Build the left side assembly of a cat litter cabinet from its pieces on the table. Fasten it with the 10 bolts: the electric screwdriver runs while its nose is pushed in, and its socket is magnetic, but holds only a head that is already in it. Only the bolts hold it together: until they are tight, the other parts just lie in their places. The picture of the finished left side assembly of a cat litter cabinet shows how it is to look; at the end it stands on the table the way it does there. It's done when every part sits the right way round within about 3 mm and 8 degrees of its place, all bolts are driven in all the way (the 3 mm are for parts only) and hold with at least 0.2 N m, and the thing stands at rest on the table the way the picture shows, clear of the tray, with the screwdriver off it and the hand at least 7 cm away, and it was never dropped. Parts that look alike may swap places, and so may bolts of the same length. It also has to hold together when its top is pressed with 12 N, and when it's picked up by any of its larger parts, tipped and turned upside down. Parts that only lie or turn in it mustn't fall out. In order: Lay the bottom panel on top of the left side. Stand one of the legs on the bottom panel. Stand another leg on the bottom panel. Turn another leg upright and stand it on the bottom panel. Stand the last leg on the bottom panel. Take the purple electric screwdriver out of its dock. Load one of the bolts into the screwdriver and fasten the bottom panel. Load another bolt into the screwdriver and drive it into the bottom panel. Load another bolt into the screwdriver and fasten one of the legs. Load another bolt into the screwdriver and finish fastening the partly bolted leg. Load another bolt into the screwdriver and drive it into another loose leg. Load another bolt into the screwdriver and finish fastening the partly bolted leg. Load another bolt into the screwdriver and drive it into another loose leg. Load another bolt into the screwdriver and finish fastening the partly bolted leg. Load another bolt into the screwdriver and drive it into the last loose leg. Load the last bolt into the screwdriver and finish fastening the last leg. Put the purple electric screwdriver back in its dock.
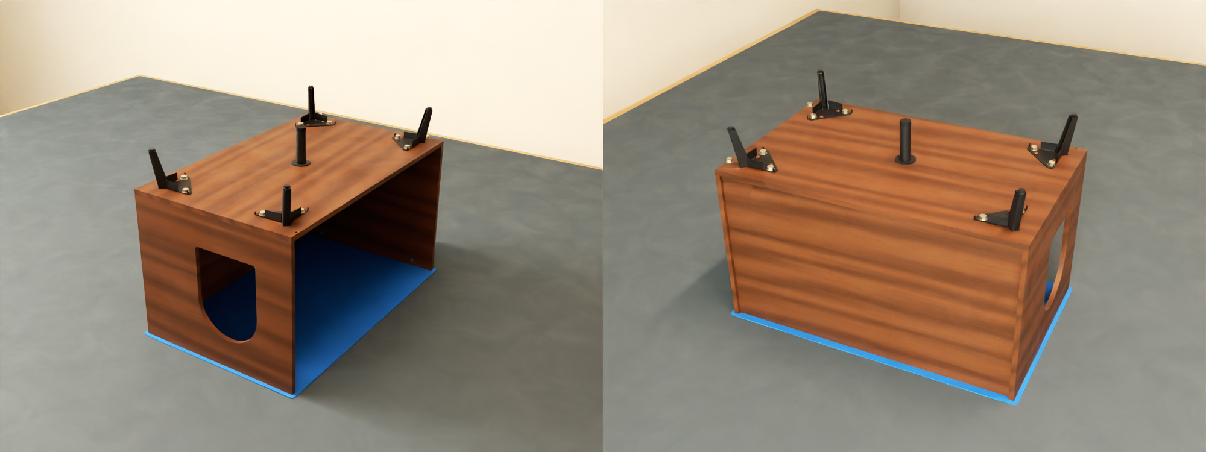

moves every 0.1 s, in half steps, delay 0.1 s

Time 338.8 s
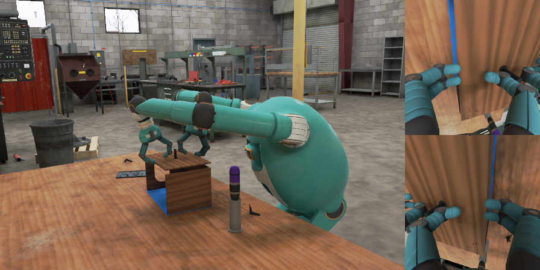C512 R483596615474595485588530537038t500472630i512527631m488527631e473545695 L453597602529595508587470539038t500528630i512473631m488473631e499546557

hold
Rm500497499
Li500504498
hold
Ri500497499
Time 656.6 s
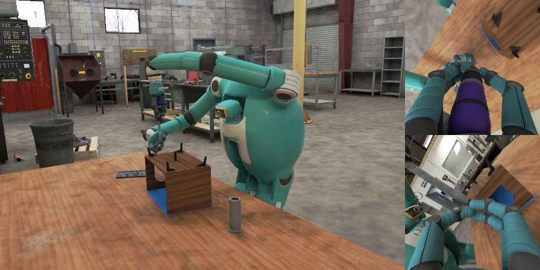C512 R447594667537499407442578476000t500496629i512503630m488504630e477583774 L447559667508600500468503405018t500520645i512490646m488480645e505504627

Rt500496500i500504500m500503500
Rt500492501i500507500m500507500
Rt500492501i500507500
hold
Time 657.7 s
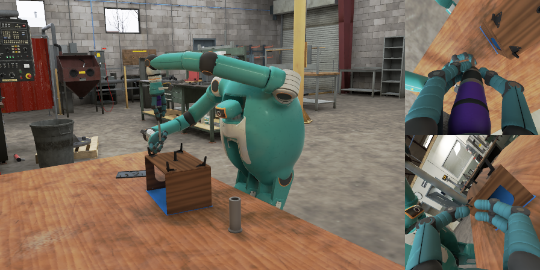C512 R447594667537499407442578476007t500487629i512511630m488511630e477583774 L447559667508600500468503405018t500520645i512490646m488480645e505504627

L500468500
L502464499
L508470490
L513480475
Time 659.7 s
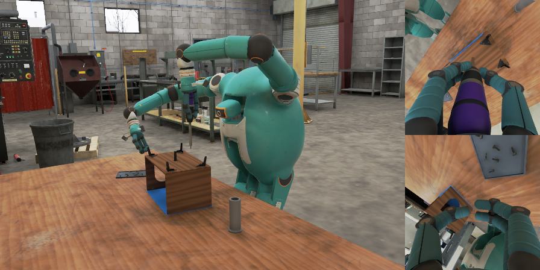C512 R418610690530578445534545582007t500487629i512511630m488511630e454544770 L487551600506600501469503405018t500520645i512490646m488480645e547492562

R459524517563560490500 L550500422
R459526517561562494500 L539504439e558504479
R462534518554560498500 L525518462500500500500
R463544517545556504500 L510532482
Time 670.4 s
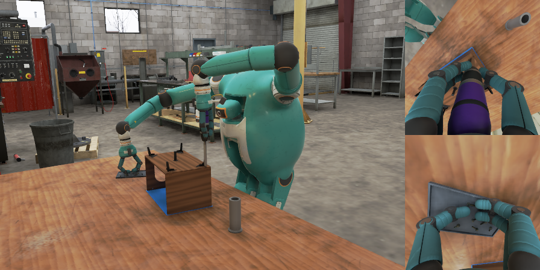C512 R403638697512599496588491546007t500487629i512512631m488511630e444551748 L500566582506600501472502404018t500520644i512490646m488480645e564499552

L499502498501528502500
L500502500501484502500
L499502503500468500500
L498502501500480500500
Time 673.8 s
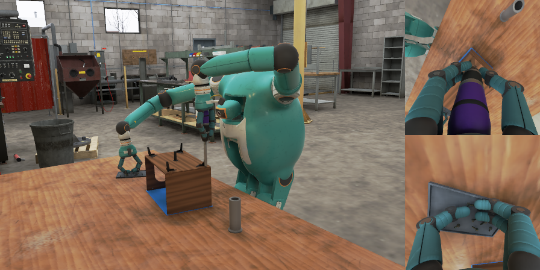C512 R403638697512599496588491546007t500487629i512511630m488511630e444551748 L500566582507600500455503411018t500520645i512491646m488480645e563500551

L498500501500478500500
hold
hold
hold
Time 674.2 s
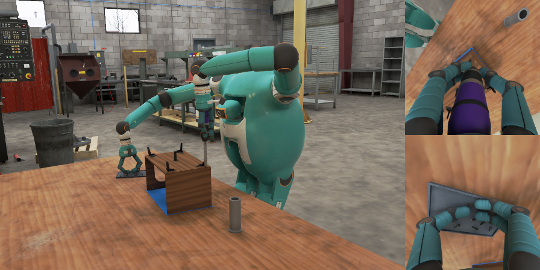C512 R403638697512599496588491546007t500487629i512511631m488511630e444551748 L500566582507600500469503405018t500520644i512491646m488480645e564500552

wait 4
Rt500497503
hold
Ri500501500 L498502501
L498506501
L500510500
hold
Ri500499500 L499508498
L497508499
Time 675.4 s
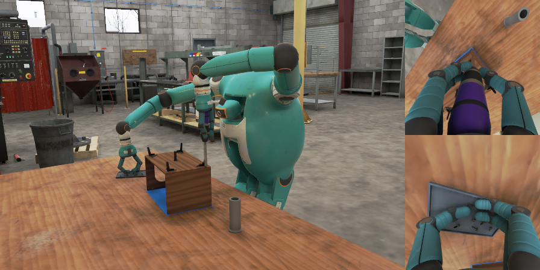C512 R403638697512599496588491546007t500488629i512512631m488511630e444551748 L500567582507600500469502405017t500520644i512491646m488480645e563500551

hold
Lt500471485
hold
hold
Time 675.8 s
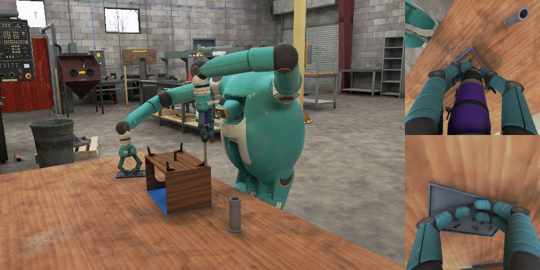C512 R403638697512599496588491546007t500488629i512511631m488511630e444551748 L500567582507600500469502405017t500519644i512491646m488479645e563500552

Le502522492
Rt500496502 L500508500
hold
Rt500499501i500499500
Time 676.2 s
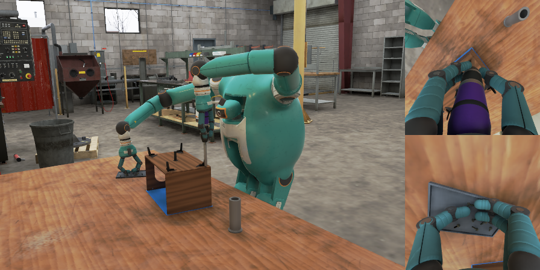C512 R403638697512599496588491546007t500487629i512511631m488511630e444551748 L500567582507600500469502405017t500519644i512491646m488479645e563503551

Rt500502499i500498499m500498499 L500510500
Rt500505498i500496498m500496498
hold
hold
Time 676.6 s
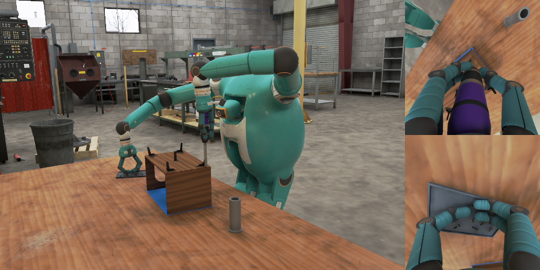C512 R403639697512599496588491546003t500489628i512509629m488510630e444551747 L500568582507600500469502405017t500519644i512491646m488479645e563503551

Rt500502500i500498500m500498500
R500502500 L499510498
Rm500498500
Rt500502500i500498501 Li500508496
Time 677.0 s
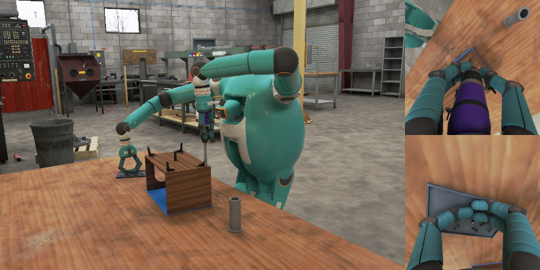C512 R403639697513599496588491546000t500493627i512506628m488507629e444551747 L500568582507600500469502405017t500519644i512491646m488479645e563503551

R499500498m500498500
R497500499t500502500i500498500 L500510500
R497498499t500500501i500500501m500500501 Li500508497m500533483
R499496498
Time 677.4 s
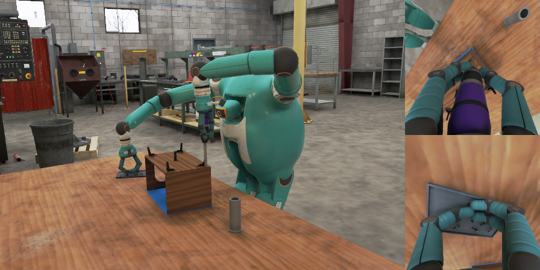C512 R403639697513599496588491546000t500494627i512505629m488505629e444551747 L500568582507600500469502405017t500519644i512491645m488479645e563503551

R499492498t500501500i500499500m500499500
R500486500 L500510500
R500482500t500502499m500498499
R500482500t500501500i500499500m500499500
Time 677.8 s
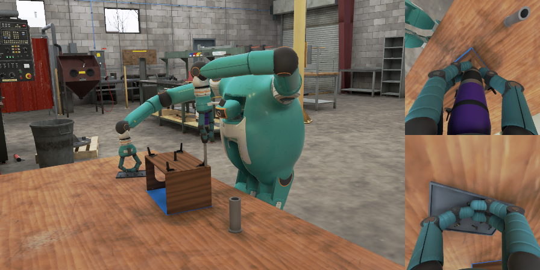C512 R403637697513599496588491546000t500494628i512505629m488505629e444550748 L500568582507600500469502405017t500519644i512491645m488479645e563503550

R499486498
R499492498 L500510500
Ri500498500
Rm500499499
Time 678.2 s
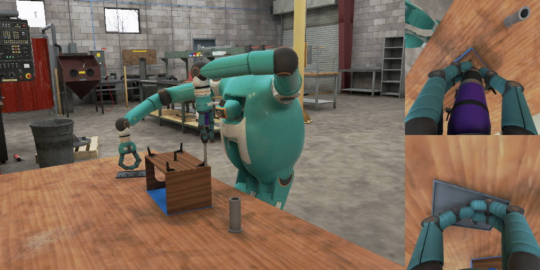C512 R403634697513599496588491546000t500494628i512505630m488505630e444548749 L500568582507600500469502405017t500519644i512491645m488479645e563503550

L499510498
Rt500502499m500498499
L500510500
hold
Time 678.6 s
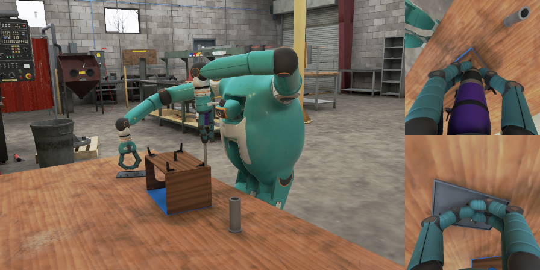C512 R403634697513599496588491546000t500494628i512504630m488505629e444548749 L500568582507600500469502405017t500519644i512491645m488479645e563503550

R500498500
R500482500t500503499i500498499
R499464498498498501500t500503498m500498499
R504444495494492499500t500504498i500497498m500497499
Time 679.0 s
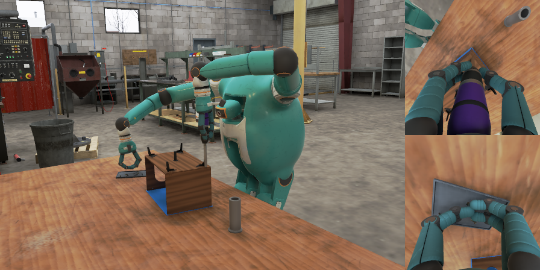C512 R403632697513599496588491546000t500494629i512504630m488504629e444547749 L500568582507600500469502405017t500519644i512491645m488479645e563503550

R513434491485482495500e503462527
R525436484470464494500 L500510500
R537444476456448495500
R545460471447442499500
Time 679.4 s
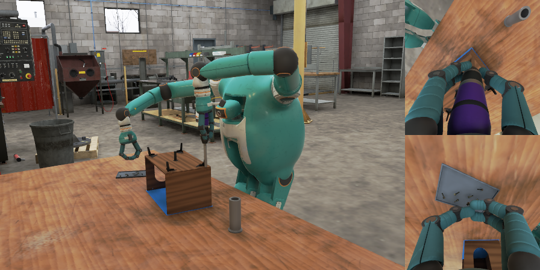C512 R406619695516598486580495560000t500495629i512504630m488503630e445540755 L500568582507600500469502405017t500519644i512491645m488479645e563503550

R547470470442440502500
R546476472438440507500
R546476472435444514500
R547476470434448519500
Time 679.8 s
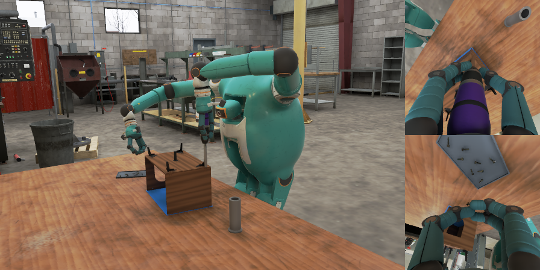C512 R416611688527586457547528584000t500495629i512504630m488503630e450542765 L500568582507600500470502405017t500519644i512491645m488479645e563503550

R545476471434452524500
R545476471433456529500
R547478470431460533500
R549478468429464537500
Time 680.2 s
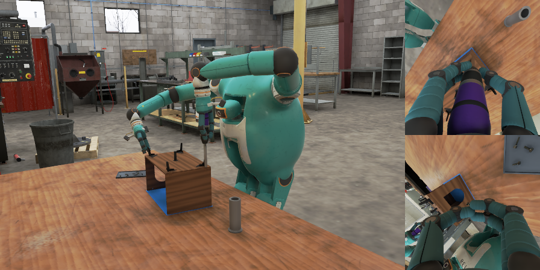C512 R426605681534564431510571570000t500495628i512504630m488503630e456548773 L500568582507600500469502405017t500519644i512491645m488479645e563503550

R549478466430470539500
R548478464429476541500
R545480466428482544500
R544482469433488544500
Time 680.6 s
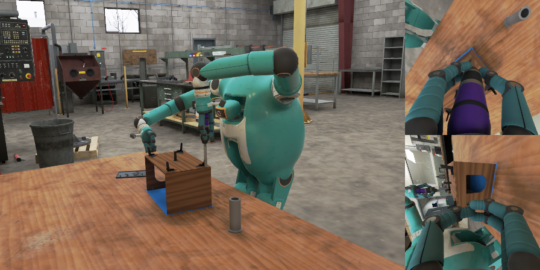C512 R437599673538533414474594524000t500496628i512504630m488504630e464563777 L500568582507600500469502405017t500519644i512491645m488479645e563503550

R541482471441494541500
R532486479454498532500
R520490487468500521500
R510496493485500510500
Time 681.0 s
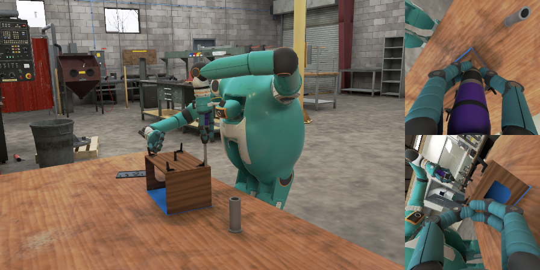C512 R445595668538505407447583483000t500496628i512504630m488504630e475580775 L500568582507600500469502405017t500519644i512491645m488479645e563503550

R502500496495500503500
R499500498
hold
hold
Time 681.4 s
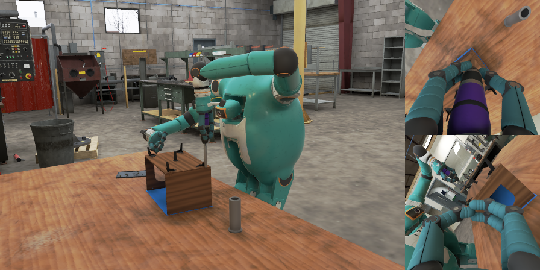C512 R447594667537500407443579477000t500496628i512504630m488504630e477583774 L500568582507600500469502405017t500519644i512491645m488479645e563503550

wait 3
L499500498
L497488499
L497474499
L497460499501500502500
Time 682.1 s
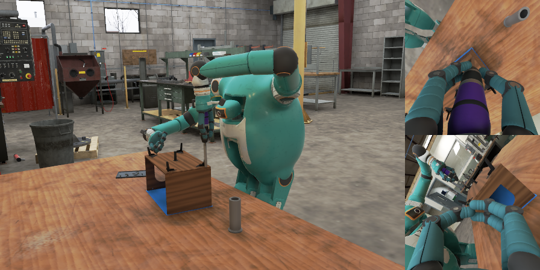C512 R447594667537500407443579477000t500496628i512504630m488504630e477583774 L500567582507600500469503405017t500519644i512491646m488479645e563503551

L500438500
L500432500
L493442512
L482462528
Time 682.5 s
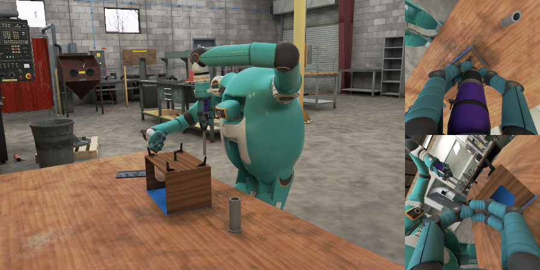C512 R447594667537500407443579477000t500496628i512504630m488504630e476583774 L499554582506600501469503405017t500519644i512491646m488479645e564499552

L468482554e453480523
L455494574
L446498585
L439502590
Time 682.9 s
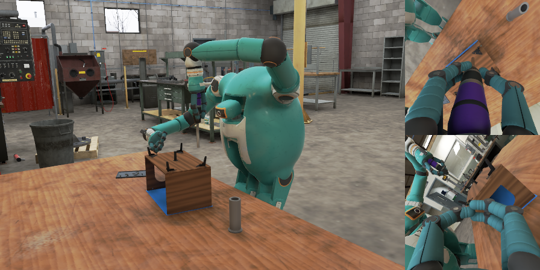C512 R447594667537500407443579477000t500496628i512504630m488504630e476583774 L492551595507600501469503405017t500519644i512491646m488479645e555495556

L438500592
L441500593
L444500594
L445500591
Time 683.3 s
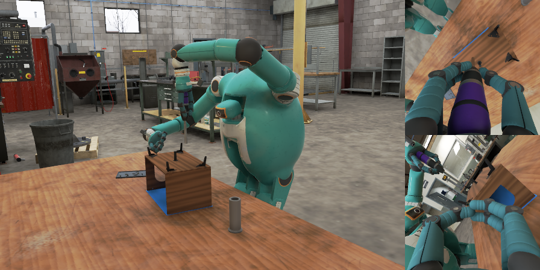C512 R447594667537500407443579477000t500496628i512504630m488504630e477583774 L479551614507600500469503405017t500519644i512491646m488479645e537494568

L446498590
L445498588
L445498588
L444500586
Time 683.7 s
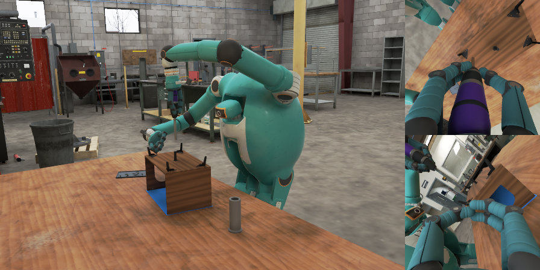C512 R447594667537500407443579477000t500496628i512504630m488504630e477583774 L467551634507600501469503405017t500519644i512491646m488479645e522494583

L443500589
L445500591
L446498590
L448498586
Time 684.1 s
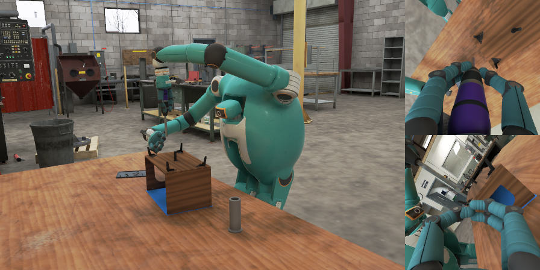C512 R447594667537500407443579477000t500496628i512504630m488504630e477583774 L455551653507600501469503405017t500519644i512491646m488479645e511496604

L455504570
L464510552
L480520527
L490526511
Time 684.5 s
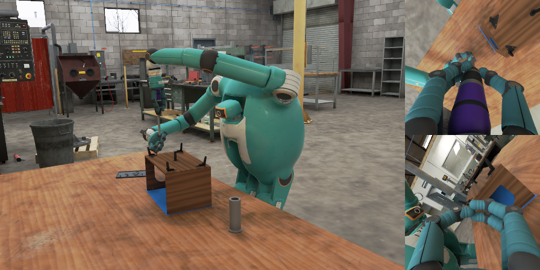C512 R447594667537500407443579477000t500496628i512504630m488504630e477583774 L446553667507600501469503405017t500519644i512491645m488479645e506501626

L496518501
L499506498501500502500
hold
hold
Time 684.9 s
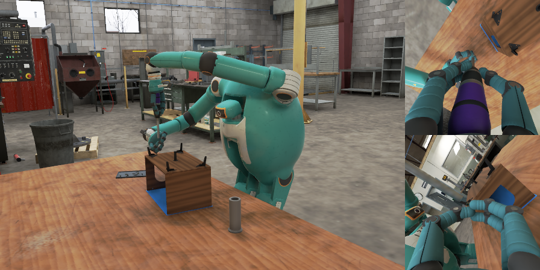C512 R447594667537500407443579477000t500496628i512504630m488504630e477583774 L445556667506600501469503405017t500519644i512491645m488479645e505504628

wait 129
L502494499
L506486494500502500500
L511480483500504500500
L521484463500506500500
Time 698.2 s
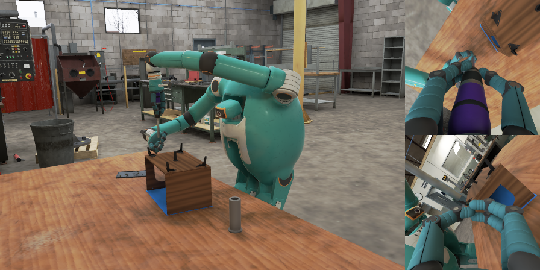C512 R447594667537500407443579477000t500496628i512504630m488504630e477583774 L446555667506600501469503405017t500519644i512491645m488479645e505503626

L533494440500510500500
L543498422500512500500
L549498411500514500500
L552498407502514499500
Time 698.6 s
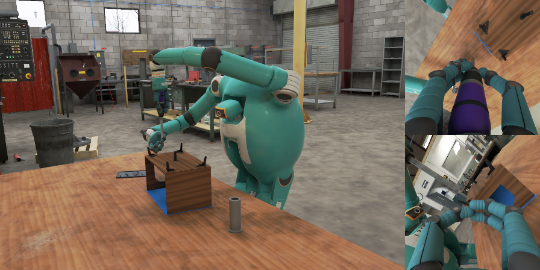C512 R447594667537500407443579477000t500496628i512504630m488504630e477583774 L452554656506600500462502407017t500519644i512491645m488479645e508499610

L552498407502516499500
L550498408500516500500
L551496410499514498500
L550496412499514498500
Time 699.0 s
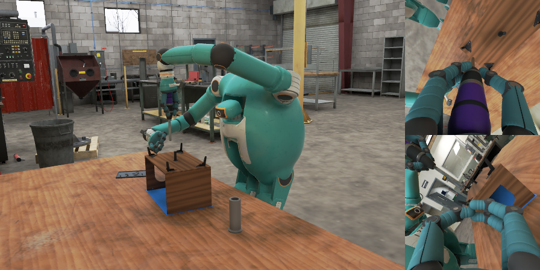C512 R447594667537500407443579477000t500496628i512504630m488504630e477583774 L463554636505600500452503412017t500519644i512491645m488479645e518497588

L549496413500514500500e558494431
L548498412500516500500
L549498411499516498500
L551500410499514498500
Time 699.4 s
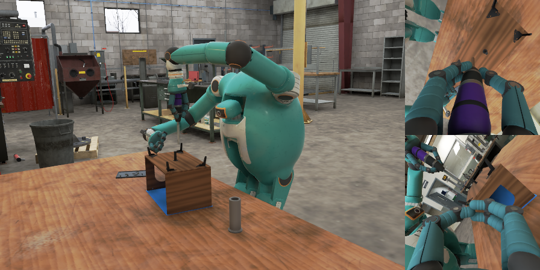C512 R447594667537500407443579477000t500496628i512504630m488504630e477583774 L474553617505600500443502418017t500519644i512491645m488479645e531496572

L551500410500514500500
L552500411500514500500
L552498411499514498500
L551498410499514498500
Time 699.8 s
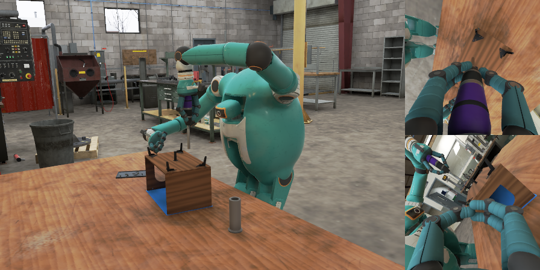C512 R447594667537500407443579477000t500496628i512504630m488504630e477583774 L485554597505600499434502425017t500519644i512491645m488479645e546498559

L551498410500516500500
L553500409500516500500e578506473
L551500410500514500500
L549498411499514498500
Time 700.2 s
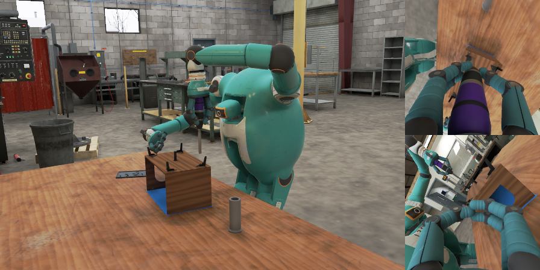C512 R447594667537500407443579477000t500496628i512504630m488504630e477583774 L496554578505600498426503433017t500519644i512491645m488479645e563501552

L549496411499514498500
L549496411500514500500
L550500412500514500500
L546508420499512498500
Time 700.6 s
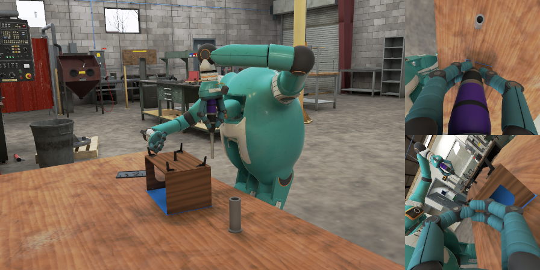C512 R447594667537500407443579477000t500496628i512504630m488504630e477583774 L507554558505600498419503441017t500519644i512491645m488479645e578503549

L538518430499510498500
L530530443498506501500
L526540452498504501500
L524548460
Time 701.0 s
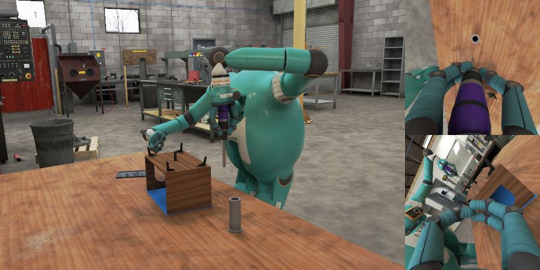C512 R447594667537500407443579477000t500496628i512504630m488504630e477583774 L515558543505600497415503447017t500519644i512491645m488479645e587506548

L523550466e521508499
L521552467500500500500
L517548467
L511536474t500471485
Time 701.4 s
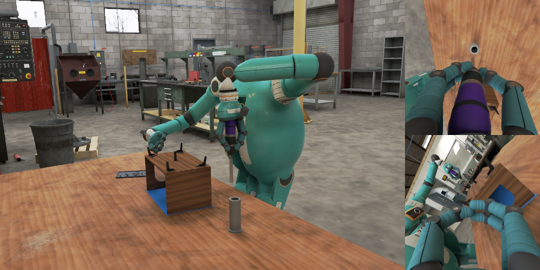C512 R447595667537500407443579477000t500496628i512504630m488504630e476583774 L520570535505600497415503448017t500519644i512492645m488479645e591508547

L511528483
L505514492
hold
L498498501
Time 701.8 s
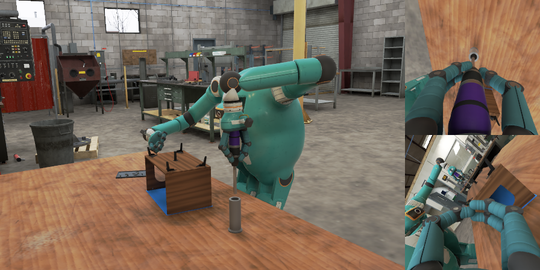C512 R447594667537500407443579477000t500496628i512504630m488504630e476583774 L523576530505600497415503448017t500519644i512492645m488479645e593510547

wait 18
Li500506497
hold
hold
hold
hold
hold
L500500500
L500510500
L501524502
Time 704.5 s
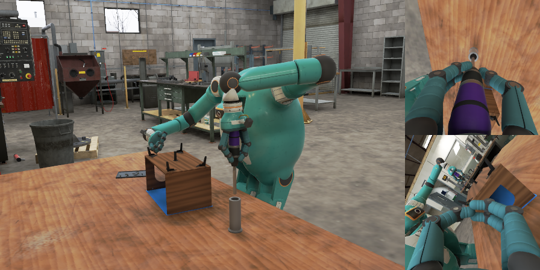C512 R447594667537500407443579477000t500496628i512504630m488504630e476583774 L522576531505600497415503448017t500519644i512491645m488479645e593510547

L501536502
L500546500
L498550501
L501550502
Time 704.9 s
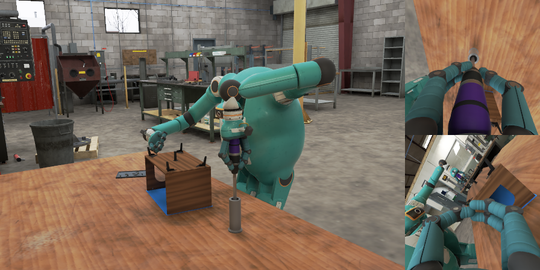C512 R447594667537500407443579477000t500496628i512504630m488504630e476583774 L522584531505600497415503448017t500519644i512491645m488479645e592512546

L500550500
L500550500
L501550497
L502546499
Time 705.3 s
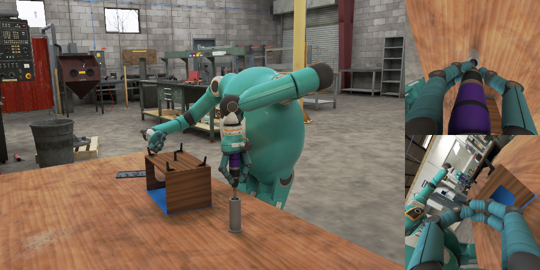C512 R447594667537500407443579477000t500496628i512504630m488504630e476583774 L522595531505600497415503448017t500519644i512491645m488479645e590516545

L500534500
L500520500
L500512500
L502512499
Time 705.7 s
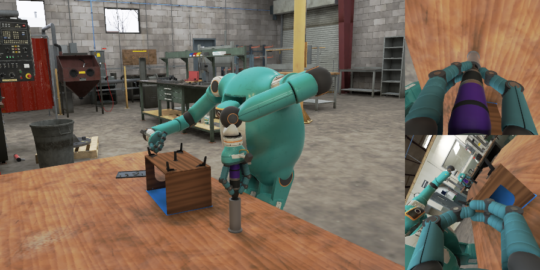C512 R447594667537500407443579477000t500496628i512504630m488504630e476583774 L522603530505600497415503448017t500519644i512491645m488479645e589519544

L500510500e494498502
L500508500
hold
hold
